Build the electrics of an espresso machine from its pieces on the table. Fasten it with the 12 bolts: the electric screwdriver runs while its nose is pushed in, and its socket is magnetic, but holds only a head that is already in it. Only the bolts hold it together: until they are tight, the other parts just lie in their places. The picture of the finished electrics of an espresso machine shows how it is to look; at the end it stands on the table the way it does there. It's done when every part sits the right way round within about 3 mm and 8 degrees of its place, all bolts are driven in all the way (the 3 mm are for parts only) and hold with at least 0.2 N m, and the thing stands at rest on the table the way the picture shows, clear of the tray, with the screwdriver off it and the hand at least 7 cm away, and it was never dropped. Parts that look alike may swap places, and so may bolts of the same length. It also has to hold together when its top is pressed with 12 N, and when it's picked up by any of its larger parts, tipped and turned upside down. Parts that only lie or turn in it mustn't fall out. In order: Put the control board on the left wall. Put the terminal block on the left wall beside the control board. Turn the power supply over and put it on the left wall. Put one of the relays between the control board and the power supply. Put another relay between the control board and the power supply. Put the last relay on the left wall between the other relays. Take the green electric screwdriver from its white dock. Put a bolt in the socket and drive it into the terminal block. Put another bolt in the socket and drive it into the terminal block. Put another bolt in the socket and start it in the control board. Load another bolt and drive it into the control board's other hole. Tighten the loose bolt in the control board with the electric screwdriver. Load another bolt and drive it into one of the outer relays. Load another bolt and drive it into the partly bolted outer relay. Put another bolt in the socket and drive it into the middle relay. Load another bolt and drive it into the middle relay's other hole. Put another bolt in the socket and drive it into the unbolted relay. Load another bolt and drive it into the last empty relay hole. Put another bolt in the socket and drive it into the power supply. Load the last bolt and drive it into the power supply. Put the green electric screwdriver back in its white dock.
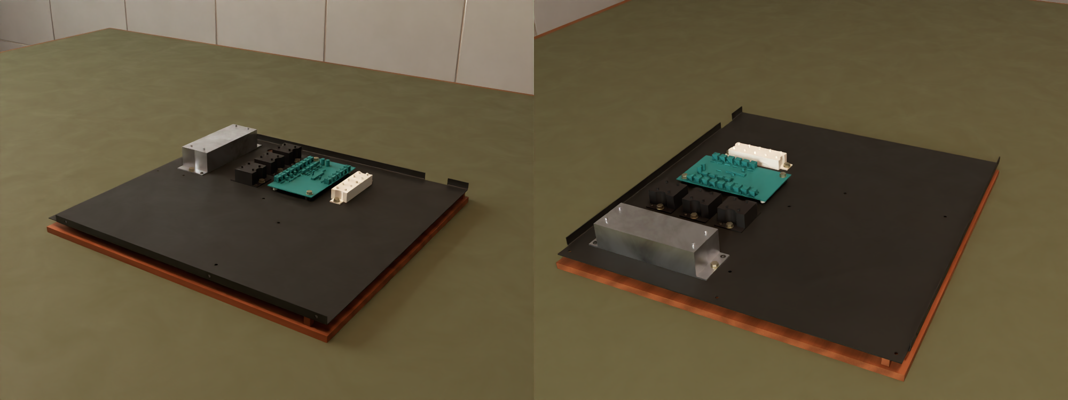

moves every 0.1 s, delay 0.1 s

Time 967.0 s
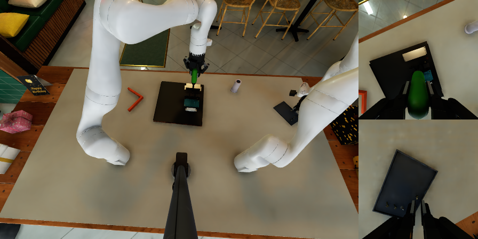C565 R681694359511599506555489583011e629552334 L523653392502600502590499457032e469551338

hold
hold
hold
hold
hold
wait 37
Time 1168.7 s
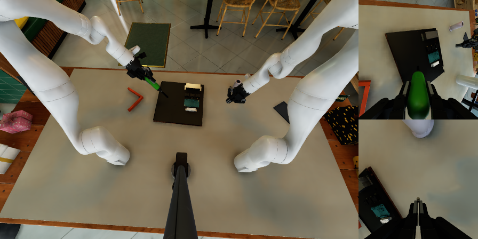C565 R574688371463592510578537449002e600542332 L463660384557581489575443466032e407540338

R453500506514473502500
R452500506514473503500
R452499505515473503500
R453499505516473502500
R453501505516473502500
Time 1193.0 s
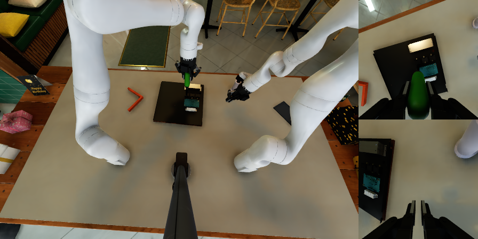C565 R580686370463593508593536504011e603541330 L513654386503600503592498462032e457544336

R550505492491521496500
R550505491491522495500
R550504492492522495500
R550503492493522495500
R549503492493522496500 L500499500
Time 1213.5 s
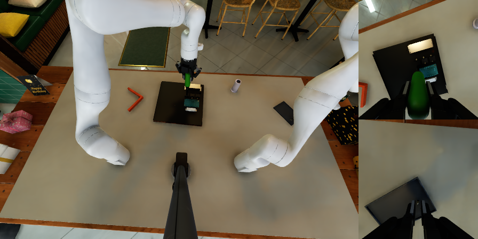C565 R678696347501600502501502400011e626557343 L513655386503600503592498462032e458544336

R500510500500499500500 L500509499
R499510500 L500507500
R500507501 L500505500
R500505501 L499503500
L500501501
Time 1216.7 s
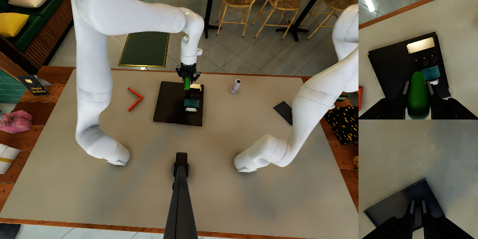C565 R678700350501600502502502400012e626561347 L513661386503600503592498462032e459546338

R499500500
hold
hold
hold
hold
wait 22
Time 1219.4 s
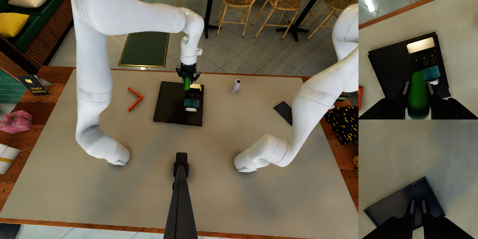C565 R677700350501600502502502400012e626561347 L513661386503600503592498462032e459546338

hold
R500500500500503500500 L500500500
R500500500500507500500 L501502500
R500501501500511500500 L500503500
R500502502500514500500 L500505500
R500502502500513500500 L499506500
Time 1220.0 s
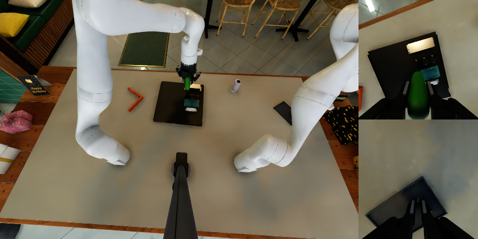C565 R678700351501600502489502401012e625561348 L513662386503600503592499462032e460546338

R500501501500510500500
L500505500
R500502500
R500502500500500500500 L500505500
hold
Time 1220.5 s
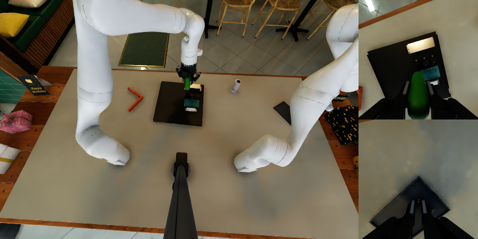C565 R678700351501600502478502403012e624562350 L513662386503600503592499462032e460546339

hold
R500502500500500500494
R500502500500500500494
R500502500500500500494 L499505500
R500502500500500500493
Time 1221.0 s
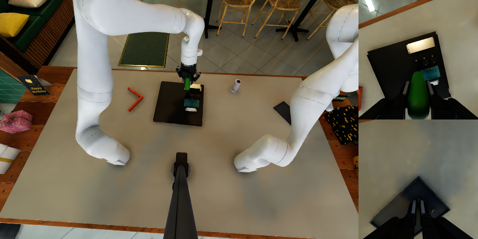C565 R678700351501600501477502403003e625562350 L513662386503600503592499462032e460546339

hold
hold
hold
hold
L500505500
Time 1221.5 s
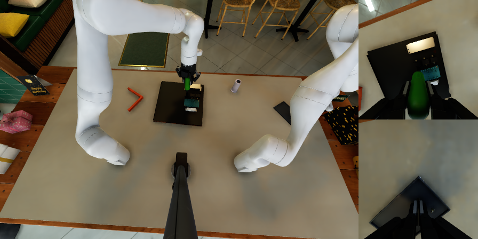C565 R678700351501600501477502403002e625563350 L513662386503600503592498462032e460546339

hold
L500505500
L500505500
hold
L500505500
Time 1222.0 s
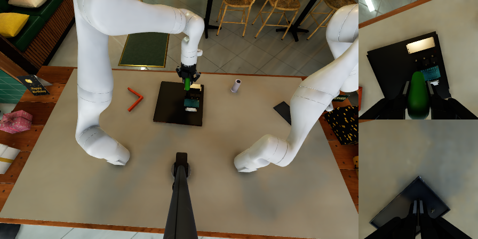C565 R678700351501600501477502403002e625563350 L513663386503600503592499462032e460547339

hold
L500505500
L500506500
hold
hold
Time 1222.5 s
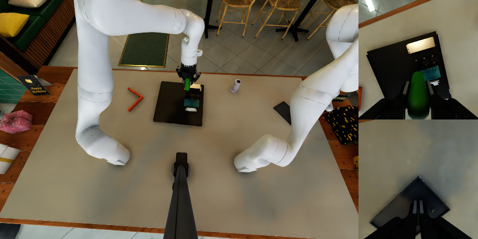C565 R678700351501600501477502403002e625563350 L513663386502600502592499462032e460547339

hold
hold
hold
hold
hold
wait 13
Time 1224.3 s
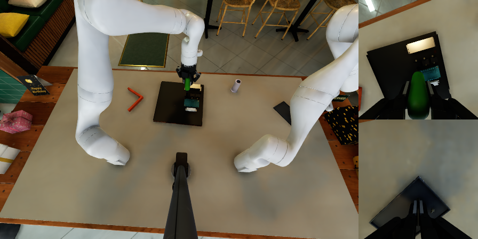C565 R678700351501600501477502403002e625563350 L513663386503600503592499462032e460547339

hold
hold
hold
hold
hold
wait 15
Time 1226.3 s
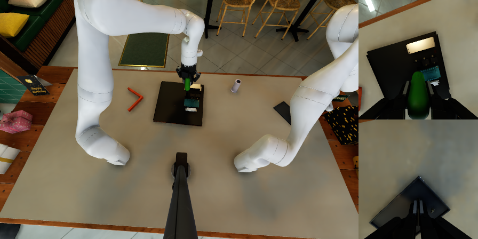C565 R678700351501600501477502403002e625563350 L513663386503600503592499462032e460547339

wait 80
R499499501 L500503499
R499496501 L500500499
R495490502500497500500 L500495499
R489485503500494501500 L500489500
R477484507500489503500 L496482506499500499500
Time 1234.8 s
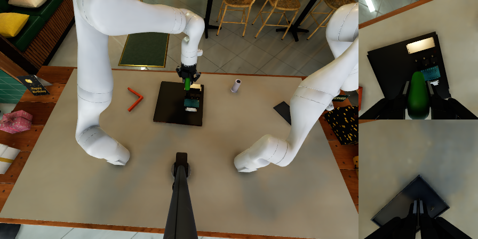C565 R677698352501600501479502402002e623561349 L513662386503600503592499462032e460546338

R465486509501483504500 L491480515499501497500
R455488512502478504500 L481488525499503495500
R451490512503476505500 L476492531499504492500
R448493513503475505500 L470495533498504490500
R447494513504475505500 L467497531498505489500
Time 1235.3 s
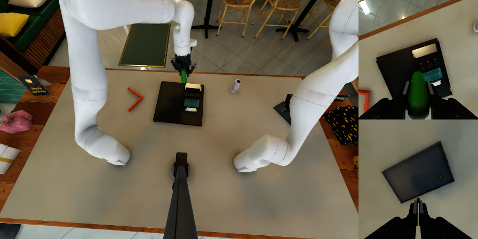C565 R657691357493600503512504401002e614552342 L506655395510600502590492458032e451545341

R446495511504475505500 L466499525498505488500
R448496509505475505500 L466501518499505488500
R448497508505475505500e489491490 L466500509499505488500
R447497508506475505500 L466498501499505488500
R446498509507476505500 L465498492499505488500
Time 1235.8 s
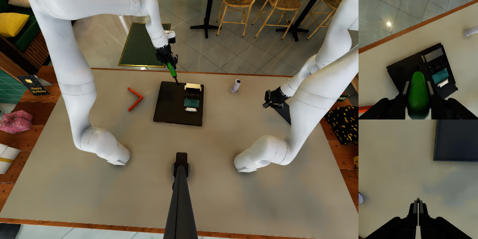C565 R628689363482598506556515418002e606545336 L488656407530595497582472450032e431545349

R446498510507476505500 L464499484499505489500
R446499509507475505500 L466499477499505489500
R448499508508476504500 L468498471499504489500
R448500507509476504500 L472500467499504490500
R449499508510476505500 L475501467500504490500
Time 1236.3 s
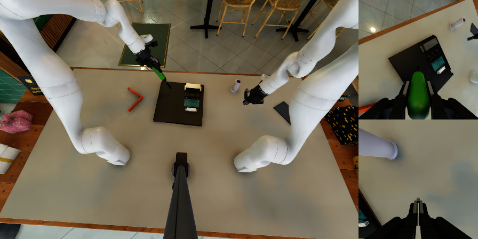C565 R599688367472596507584528455002e602542332 L470656398549587492570456444032e410542343

R449500508510476505500 L484505471499503493500
R449500508511477504500 L492508478499502495500
R447500506511477504500e498503505 L500508487
R447499506511477504500 L501507496
R446499506512477504500 L502503500
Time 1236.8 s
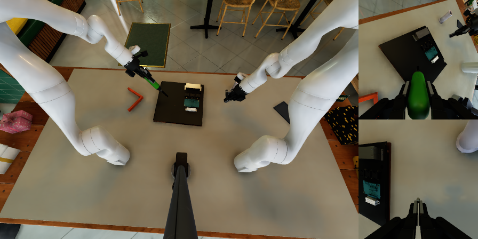C565 R571688371461592509592539503002e601542333 L463659385558581490561448441032e400541337

R445500505512478504500
R447500505513478504500 L500500500
R449501505514478503500
R449501506514479503500
R447501505514479504500
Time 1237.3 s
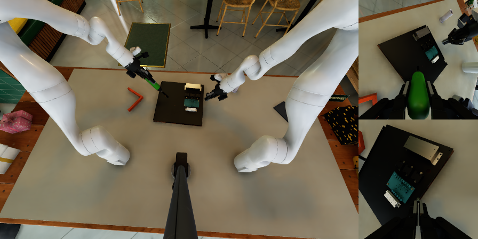C565 R542689374452587511578537550002e602547340 L463660385558581490561448441032e400541338

R447502506515479504500
R447504506515479503500
R447505506515479503500 L500499500
R448507505516480503500
R451506504515482503500 L500499500500500499500
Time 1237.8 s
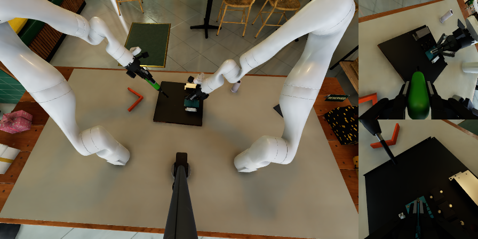C565 R513691377443581512549521585002e603561356 L463660385558581490562448441032e400541338

R454505504514484502500
R465504503511488502500
R478504501507492501500
R490503502504496501500
hold
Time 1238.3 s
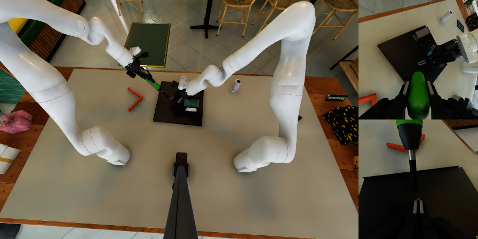C565 R492693379437577514524502597002e595573367 L463660385559580490561448441032e400541338

hold
R501500501
hold
hold
hold
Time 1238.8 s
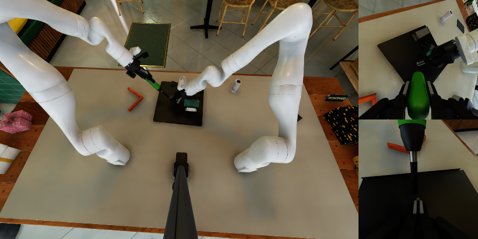C565 R492694379437576514522501597002e595574368 L463660385559580490561448441032e400541338

R500500500
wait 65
R498500499
R497499498
R496497497
R497496498
R497495499
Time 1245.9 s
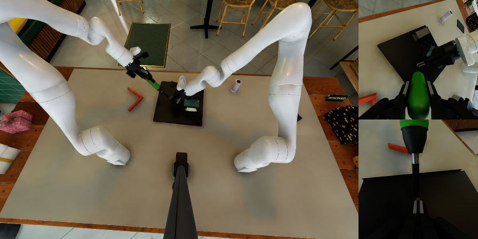C565 R491693378437576514523501597002e594573368 L463660385559580490561448441032e400541338

R497495500
R497495501
R497497501
R498498501
R498498500501502500500e501503502
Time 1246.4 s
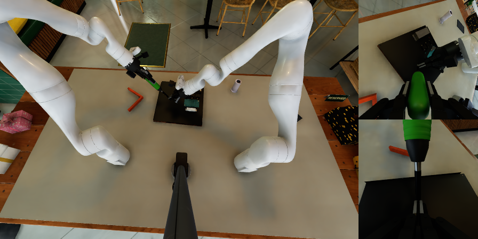C565 R489691378437576514523501597002e592571366 L463660385559580490561448441032e400541338

R499499499504505499500
R499499499505507499500
R499499499506508499500
R499499500506509500500
R500500499506509499500
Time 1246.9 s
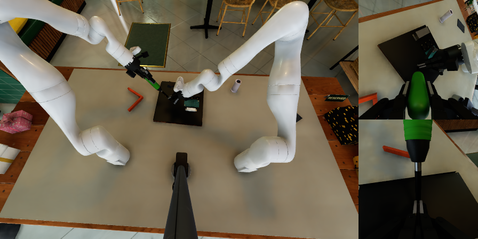C565 R489691378440576525532494595002e590573368 L463659385558581489561448441032e400541339

R500501499506509499500
R499500499506509499500
R499500499505507499500
hold
hold
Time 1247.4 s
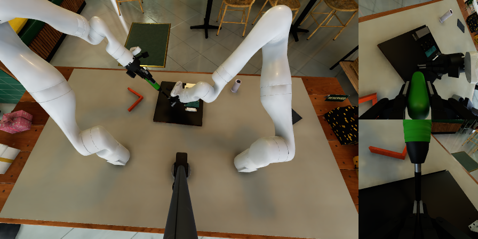C565 R488691377447574542546484587002e580576370 L463660385558581489561448441032e400541338

hold
hold
hold
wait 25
R499500500500500500514
R499500500500500500503
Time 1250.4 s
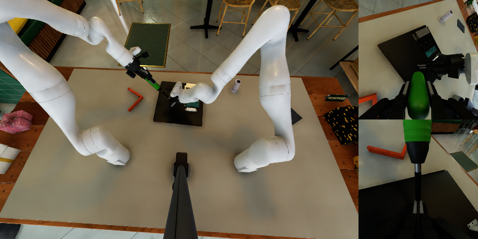C565 R488691377447574542546483587002e580576370 L463660385558581489561448441032e400541338

hold
R502499500e504502502
R503497499
R505495498499499500500 L498497501
R506492497498497501497 L495494501
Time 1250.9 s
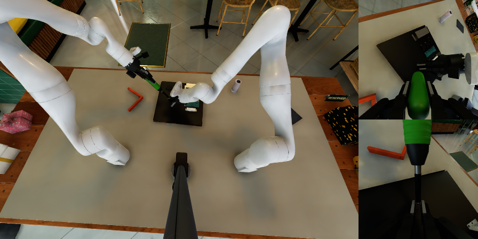C565 R489690377447574542546483587010e580577370 L463660385559580489561447441032e400541339

R507491497496495501500 L494492501
R507491497495493501505 L494492501
R507492498494492501500 L496494502
R507492499494491501500 L498497501
R507492499494491501500
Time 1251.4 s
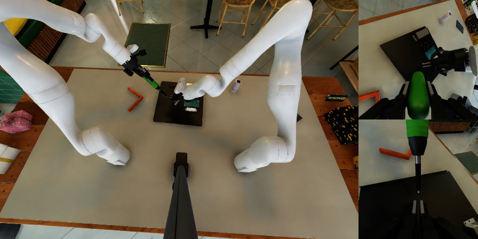C565 R492686375443576532538490592005e591569365 L461656385559580490561448441032e400540336

R507493500494492501500
R506494500494493501500
R505494501495493501500
R504495500497495501500
R503497500498497500500
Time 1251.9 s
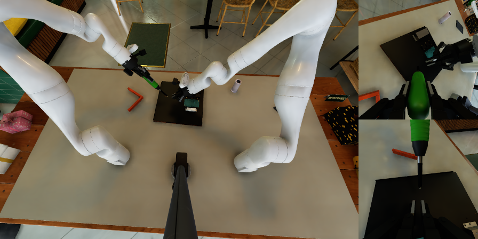C565 R495682375438577515524500597009e596561357 L461657385559580490561448441032e399540336

R501499499
hold
hold
hold
hold
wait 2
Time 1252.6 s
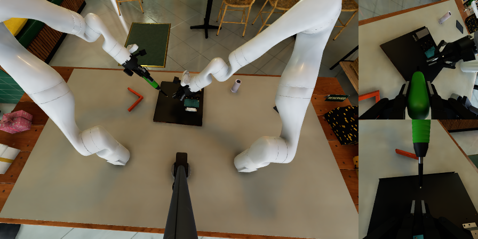C565 R496681375438577512521502598009e596559355 L461657385559580490561448441032e399540336

hold
hold
hold
hold
hold
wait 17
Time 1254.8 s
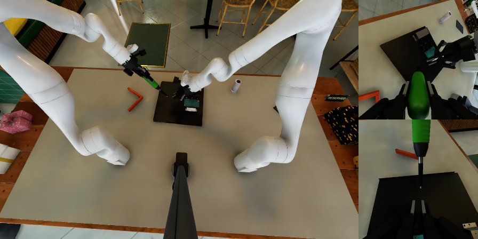C565 R496681375438577512521502598009e596559355 L461657385559580490561448441032e399540336

hold
hold
hold
hold
hold
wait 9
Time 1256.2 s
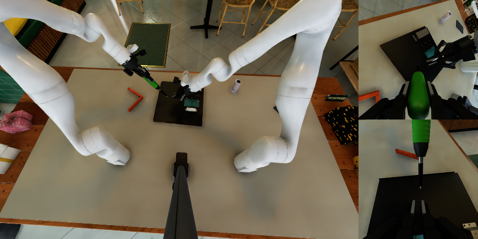C565 R496681375438577512521502598009e596559355 L461657385559580490561448441032e399540336

hold
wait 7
R501500500499500500505 L501499499
R506500501498502500500 L505499497500500501500
R513500502496506500500 L511499493501500502500
R527502502491511499496 L521498488501500504500
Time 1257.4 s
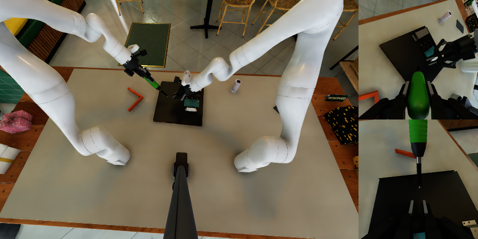C565 R498681375438577512524504597014e596558355 L462657384558581490562448441032e400540336

R539503502487516499500 L531497484501500506500
R548503503484520498500 L539497481502500507500
R552503501483522498500e499478473 L541498482502500508500
R553502502483523498500 L542497484502500508500
R553503501483524497500 L540496488502500507500
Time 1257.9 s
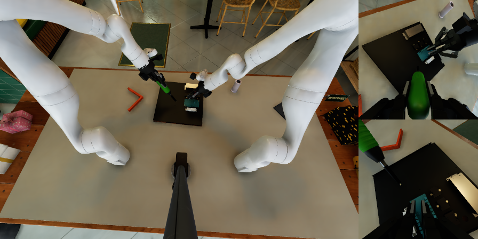C565 R521683376444582512555527579011e600550345 L481656375547588492568458439032e413535330

R552504500484524497500 L538496492502500507500
R552505499485524497500 L536497496502500507500
R554505498485524497500 L536497500502500507500
R553505496485524497500 L536496504502500507500
R554504495485525496500 L538496510502500508500
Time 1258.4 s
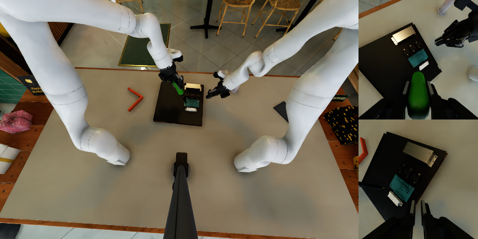C565 R550684375452587511584542536011e599543335 L501654373535594495573470438032e428535330

R554503494486526496500 L540497515503500509500
R554503494487526496500 L538499521503500509500
R553505493487526496500 L536499524503500509500
R552506493488526496500 L531499527502500508500
R552505492488526495500 L529498528502500506500
